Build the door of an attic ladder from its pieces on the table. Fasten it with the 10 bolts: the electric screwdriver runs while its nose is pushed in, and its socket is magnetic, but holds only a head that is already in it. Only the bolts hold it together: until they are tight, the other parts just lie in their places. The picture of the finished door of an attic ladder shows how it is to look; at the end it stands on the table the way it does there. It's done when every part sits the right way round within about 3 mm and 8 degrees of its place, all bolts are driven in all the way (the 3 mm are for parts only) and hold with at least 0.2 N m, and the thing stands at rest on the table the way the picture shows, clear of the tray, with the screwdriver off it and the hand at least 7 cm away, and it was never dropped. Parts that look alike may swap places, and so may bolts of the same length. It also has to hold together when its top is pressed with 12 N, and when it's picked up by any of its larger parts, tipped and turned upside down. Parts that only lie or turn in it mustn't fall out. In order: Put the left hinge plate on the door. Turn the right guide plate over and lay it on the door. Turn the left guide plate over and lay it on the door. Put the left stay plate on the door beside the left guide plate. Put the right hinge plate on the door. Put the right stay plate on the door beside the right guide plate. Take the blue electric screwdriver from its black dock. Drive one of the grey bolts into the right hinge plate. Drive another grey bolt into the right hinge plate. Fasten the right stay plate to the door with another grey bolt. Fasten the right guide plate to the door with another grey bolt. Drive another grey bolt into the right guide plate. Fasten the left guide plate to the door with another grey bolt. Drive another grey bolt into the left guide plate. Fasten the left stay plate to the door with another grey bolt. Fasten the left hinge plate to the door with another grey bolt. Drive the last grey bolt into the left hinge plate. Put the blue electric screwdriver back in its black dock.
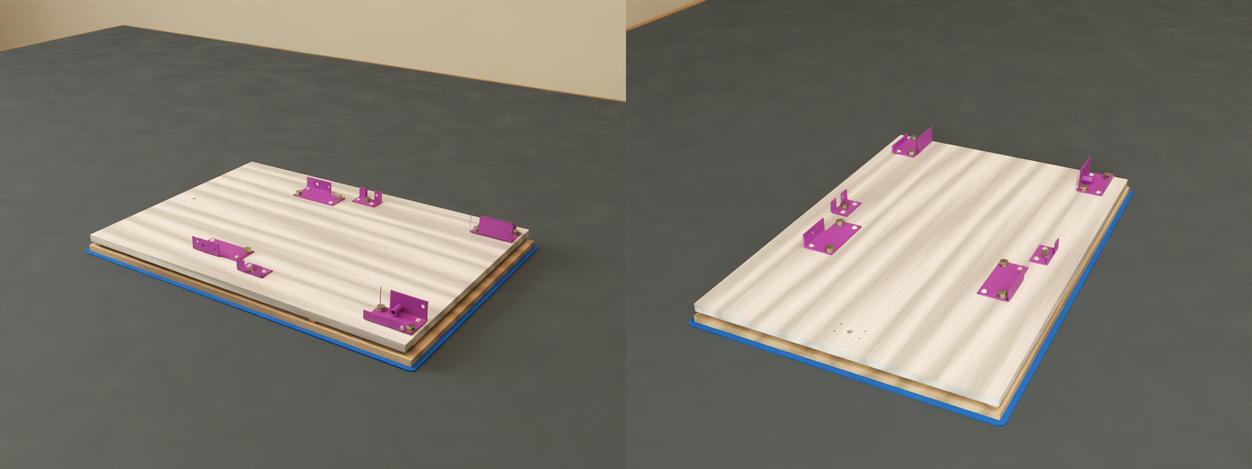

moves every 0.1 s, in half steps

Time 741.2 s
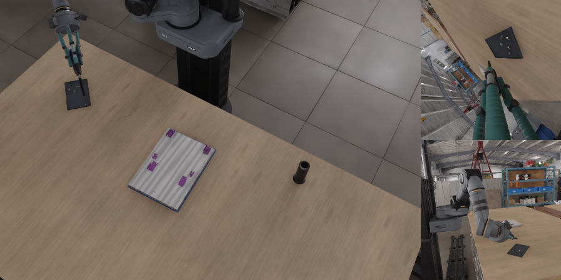C557 R369836559527549417471586542030e378752613

R524436472540494493500
R526438468544496495500
R523444468545498497500
R519452468546500501500
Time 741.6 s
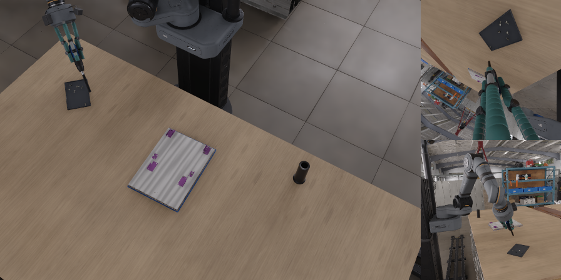C557 R374823552529574440472567569030e395731595

R513460468545502504500
R510470463545504507500
R507480460543506511500
R504492455542510516500
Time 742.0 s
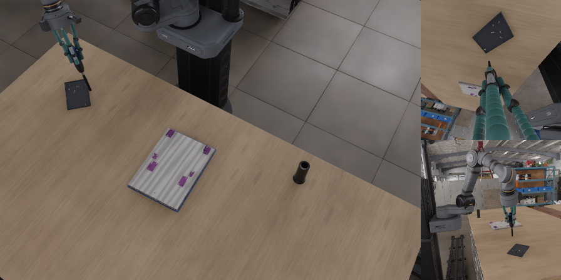C557 R376817544521592467471538588030e411723578

R501504452542512519500
R498514447537514520500
R498524447531514522500
R498528454524510519500
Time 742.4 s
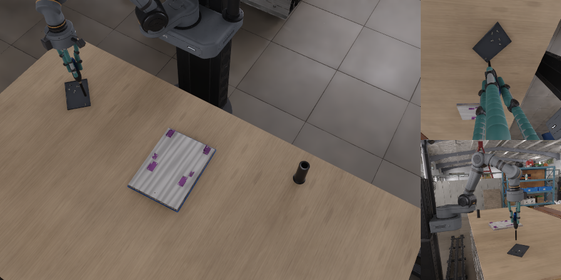C557 R376820534507599490476511596030e421722562

R498528464516508515500
R497522480510506510500
R500514493
R500506497
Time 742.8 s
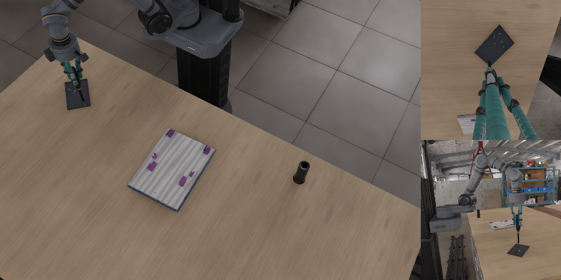C557 R376826528499600499480500598031e423724554

hold
hold
hold
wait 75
R500500500501498502500
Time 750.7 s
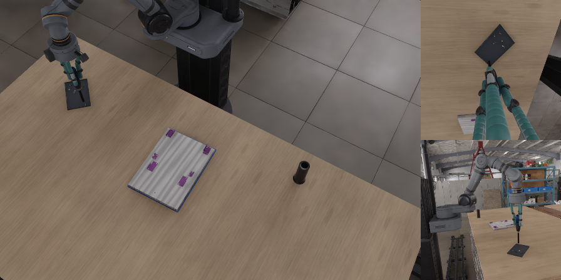C557 R376826528499600499480501598030e422724554

R503502498
R506504495500496500500
R506508495500494500500
R506510495500494500500
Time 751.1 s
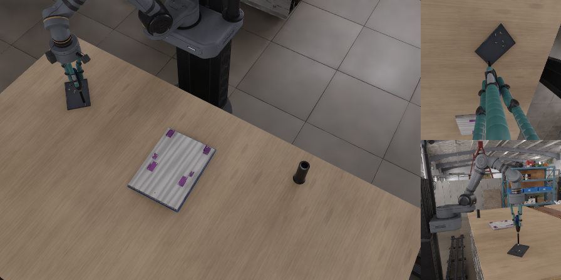C557 R376827528498600499477500597030e423724553

R503508498
R502506499
R500504500
R500504503500492500500
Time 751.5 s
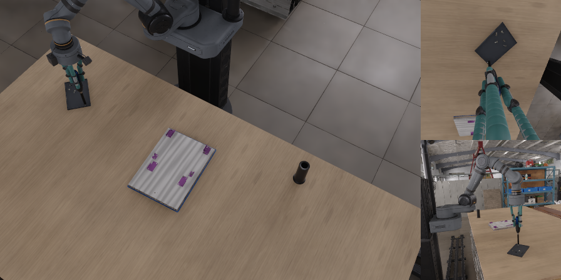C557 R377829527498600499475500597030e422725553

R500502503500478500500
R500502503500470500500
R501500502502474499500
R498496501502482499500
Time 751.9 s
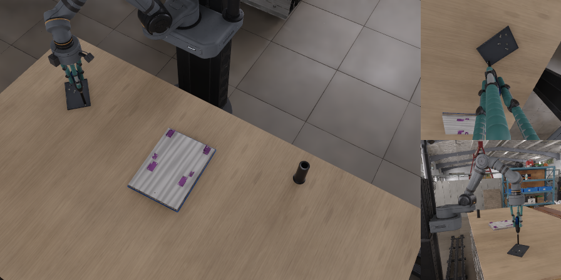C557 R377829528498600499458500591030e422724553

R496490501
R494486502
R492486503
hold
